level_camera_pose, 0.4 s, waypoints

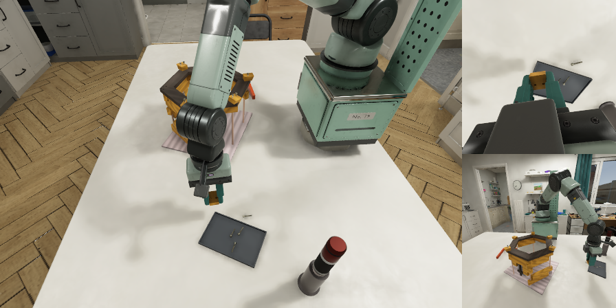R -48 505 340, 4 100 -7, 99 -3 13, 24. Camera 584, -1 72 70, 100 1 0
R488626335504600493599497513024

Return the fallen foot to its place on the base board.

R472609350508600498583494555000
